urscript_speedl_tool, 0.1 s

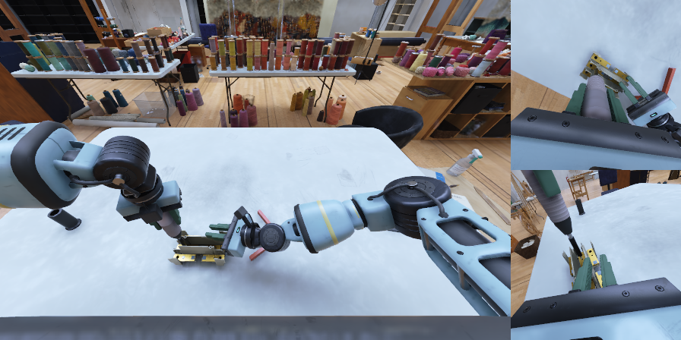R -136 513 241, -91 34 24, 26 0 97, 16. L -225 406 215, -1 100 0, 95 1 32, 36. Base. Head 0 45. Camera 605, 0 71 71, 100 0 0

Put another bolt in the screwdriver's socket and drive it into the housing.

speedl(in_tool([0.000, 0.000, 0.000, 0.00, 0.00, 0.00]), a=5) # right
rq_move(217) # right
speedl(in_tool([-0.002, -0.001, 0.008, 0.00, 0.00, 0.00]), a=5) # left
rq_move(254) # left
set_base([0.000, 0.000, 0.00])
set_head([0.00, 0.00])
